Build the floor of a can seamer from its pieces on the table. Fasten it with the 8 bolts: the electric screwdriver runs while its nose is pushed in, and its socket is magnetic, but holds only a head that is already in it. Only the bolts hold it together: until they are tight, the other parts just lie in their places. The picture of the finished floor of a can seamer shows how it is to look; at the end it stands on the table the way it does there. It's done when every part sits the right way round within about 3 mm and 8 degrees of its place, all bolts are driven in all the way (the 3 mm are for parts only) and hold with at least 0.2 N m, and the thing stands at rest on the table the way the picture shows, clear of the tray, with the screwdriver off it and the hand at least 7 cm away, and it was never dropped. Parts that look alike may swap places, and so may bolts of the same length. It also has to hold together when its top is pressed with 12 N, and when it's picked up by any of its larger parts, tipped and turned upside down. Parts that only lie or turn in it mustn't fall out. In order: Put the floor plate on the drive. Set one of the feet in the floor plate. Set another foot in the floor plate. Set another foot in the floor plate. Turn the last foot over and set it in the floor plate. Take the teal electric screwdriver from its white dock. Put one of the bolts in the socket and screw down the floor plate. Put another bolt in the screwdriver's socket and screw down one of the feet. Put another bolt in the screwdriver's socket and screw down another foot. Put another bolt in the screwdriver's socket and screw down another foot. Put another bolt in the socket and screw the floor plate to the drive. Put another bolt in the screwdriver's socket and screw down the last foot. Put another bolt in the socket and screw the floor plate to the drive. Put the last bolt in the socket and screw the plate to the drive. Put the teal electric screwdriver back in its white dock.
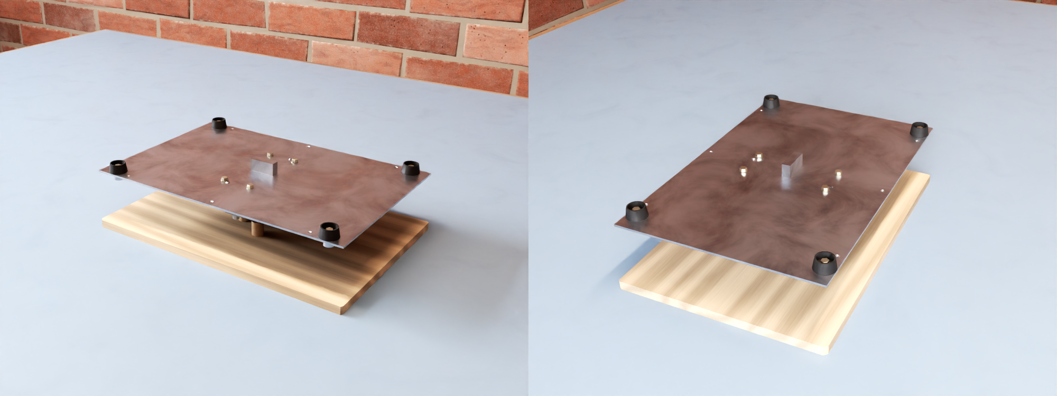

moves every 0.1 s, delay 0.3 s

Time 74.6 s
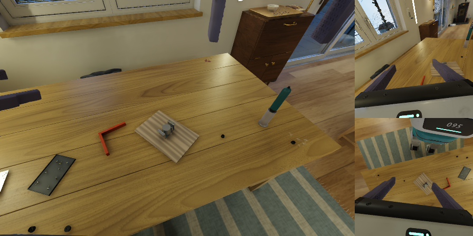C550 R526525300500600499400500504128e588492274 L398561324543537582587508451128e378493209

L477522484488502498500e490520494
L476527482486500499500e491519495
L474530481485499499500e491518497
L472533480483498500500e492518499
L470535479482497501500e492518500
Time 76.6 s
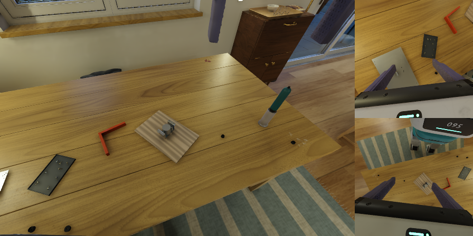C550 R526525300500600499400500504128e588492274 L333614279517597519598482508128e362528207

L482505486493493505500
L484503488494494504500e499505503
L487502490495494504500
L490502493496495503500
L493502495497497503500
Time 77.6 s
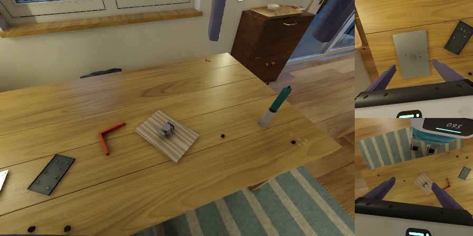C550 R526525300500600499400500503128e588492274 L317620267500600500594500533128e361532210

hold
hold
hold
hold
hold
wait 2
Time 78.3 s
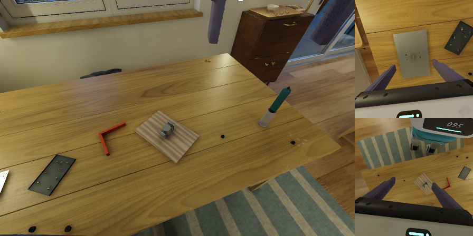C550 R526525300500600499400500504128e588492274 L317620267500600500594500533128e361533210

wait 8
L500503500500500500460
L499509500500500500460
L499519500500500500460
L500530500500500500460
L501536499500500500460
L500535499500500500463
L500530499
L499524500
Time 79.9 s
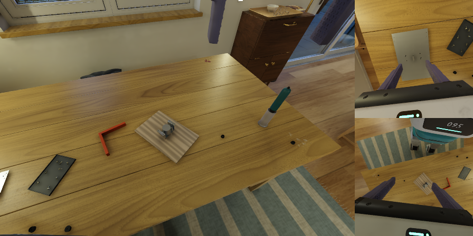C550 R526525300500600499400500504128e588492274 L317628267500600500594500533073e360534212

L500517500
hold
L500501500
hold
hold
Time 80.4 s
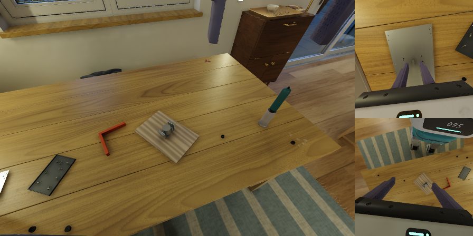C550 R526525300500600499400500504128e588492274 L317643267500600500594500533036e359537219

hold
hold
L500500500
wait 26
L500502500
L499508500
L498513500
L498515500
L499514499
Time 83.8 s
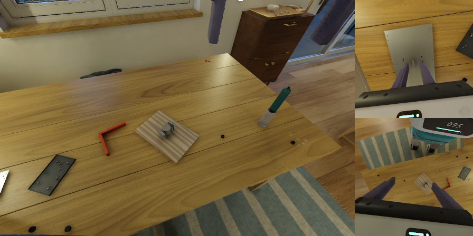C550 R526525300500600499400500504128e588492274 L317644267500600500594500533036e359537219

L500511500
L500508500
L499507500
L500507499
hold
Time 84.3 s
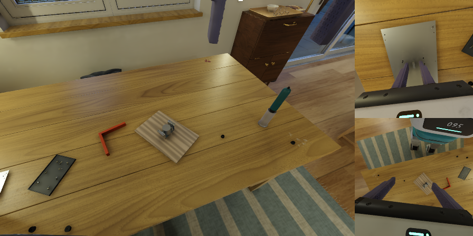C550 R526525300500600499400500504128e588492274 L317651267500600500594500533036e359540223

hold
hold
L500500500500500500464
hold
hold
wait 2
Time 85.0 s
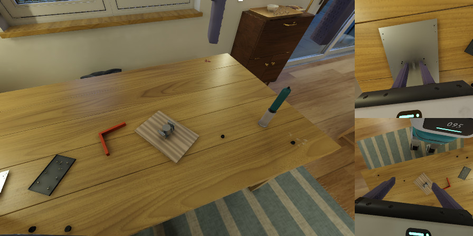C550 R526525300500600499400500504128e588492274 L317653267500600500594500533036e359540225

hold
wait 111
L500496500
L500490500
L499479500
L502469500e501493480
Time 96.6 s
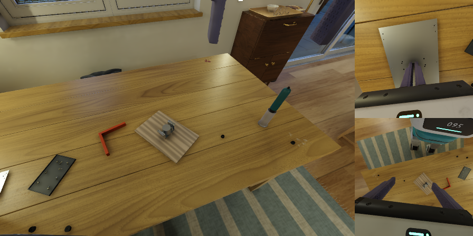C550 R526525300500600499400500504128e588492274 L317653267500600500594500533007e359540225

L511469505501505500500
L522474512501510500500
L533484517500514500500
L540492520500517500500
L544496522500519499500
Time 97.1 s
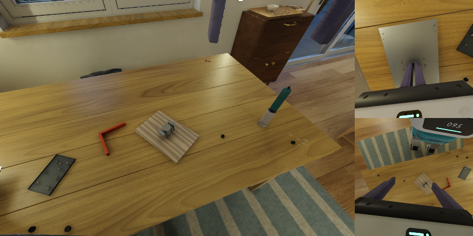C550 R526525300500600499400500504128e588492274 L318642267500600500595500530007e360537217

L545496522500519499500
L545496522500518499500
L544496521500518500500
L544496521500519500500
L544496521500519499500
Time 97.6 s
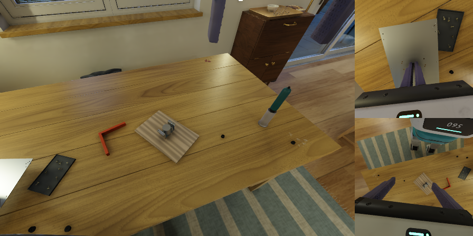C550 R526525300500600499400500504128e588492274 L339638278499600500600501498007e360535215

L543496522500519499500
L541498522500518499500
L542498522501518499500
L543497523501519499500
L543496522500519500500
